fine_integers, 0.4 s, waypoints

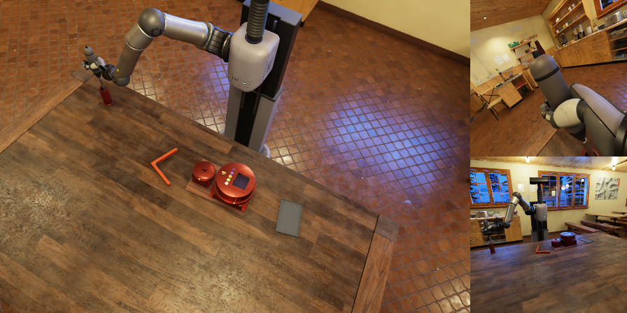R 374 -613 231, 50 -83 -24, -86 -51 -3, 0, tips 12 40 101, 17 46 104, 3 46 103, -10 44 101. Base. Camera 973 336 1168, -50 -17 -85, -48 87 10
37448,-61261,23134,18109,-10610,14357,0,1200,4042,10083,1744,4642,10379,314,4616,10349,-1038,4387,10120,0,0,0

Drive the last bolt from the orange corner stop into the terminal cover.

37355,-61196,25592,18080,-10554,14315,0,1453,4408,9973,1716,3882,10070,334,4567,10359,-1035,4436,10153,2,-2,-3
